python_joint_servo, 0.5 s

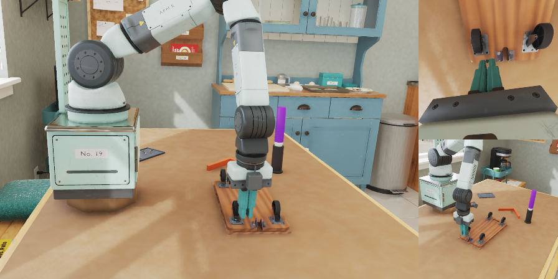R joints 9 54 -26 116 61 28 2, 360 -224 57, 0 7 -100, 100 7 0, 6. Camera 144 -1026 453, 14 95 -26, 99 -14 4
arm.servo_j([0.150, 0.944, -0.462, 2.031, 1.068, 0.493, 0.038])
arm.gripper.move(0.006)

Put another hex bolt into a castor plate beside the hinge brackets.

arm.servo_j([0.156, 0.956, -0.443, 2.032, 1.086, 0.476, 0.028])
arm.gripper.move(0.000)
